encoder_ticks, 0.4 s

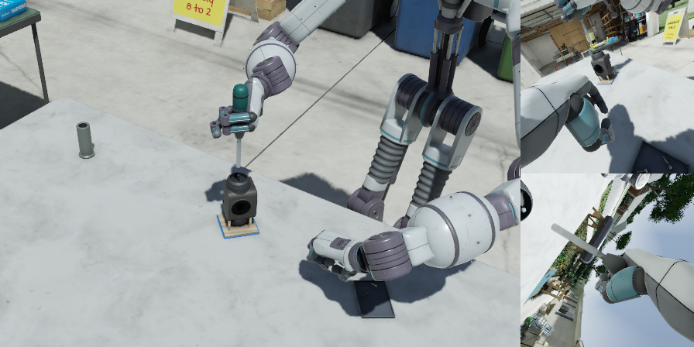R joints 34 32 -42 113 -17 -32 -33, 755 -79 341, 97 -26 -2, 26 96 3, 0, tips 48 75 129, 29 48 84, 8 48 83. L joints 41 38 -35 72 96 -77 -67, 644 252 66, -17 -23 -96, -24 95 -18, 4, tips 24 -41 133, 27 -76 135, 8 -54 92. Torso joints 564. Base. Camera 1482 913 1112, -54 -59 -60, -76 64 5
2432,2410,1576,3333,1850,1679,1677,0,48,75,129,29,48,84,8,48,83,2509,2484,1653,2866,3145,1172,1289,4,24,-41,133,27,-76,135,8,-54,92,564,0,0,2048

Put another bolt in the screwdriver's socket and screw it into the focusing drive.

2437,2412,1574,3337,1859,1671,1676,0,46,78,127,30,55,73,9,55,74,2515,2543,1623,2916,3118,1118,1144,3,24,-41,133,27,-75,135,8,-55,93,563,0,0,2048
